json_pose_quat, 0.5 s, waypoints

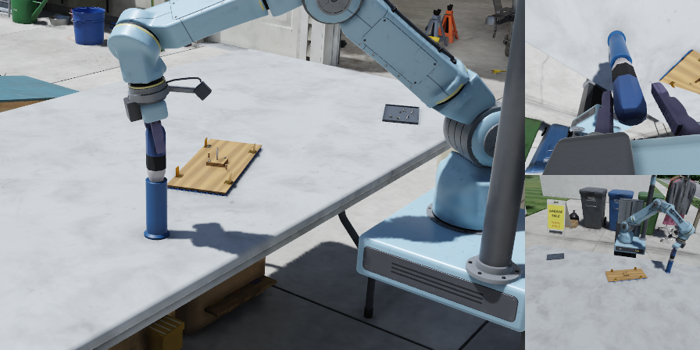R 486 406 184, -9 -16 -98, 84 -54 1, 50. Base. Camera -467 1405 680, 55 -75 -37, -80 -60 4
{"arm": {"position": [0.486, 0.406, 0.184], "rotation": [0.046, 0.874, 0.477, -0.079], "gripper": 0.050}, "base": [0.000, 0.000, 0.000]}

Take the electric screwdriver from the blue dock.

{"arm": {"position": [0.485, 0.405, 0.174], "rotation": [0.046, 0.874, 0.477, -0.077]}}
